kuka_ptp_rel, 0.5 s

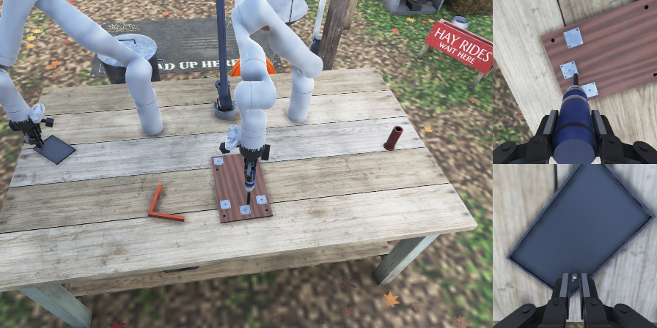R joints -94 41 -22 105 23 39 149, 142 -767 814, 0 0 -100, 100 0 0, 10. L joints 62 45 59 73 -38 81 -79, 523 27 982, 1 0 -100, -96 29 -1, 34. Camera 1171 -114 1844, -61 12 -78, 15 99 3

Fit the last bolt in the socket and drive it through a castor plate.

R: PTP_REL {A1 0.46, A2 1.67, A3 0.78, A4 0.24, A5 1.03, A6 -1.80, A7 -0.27}
L: GRIP(0.5)
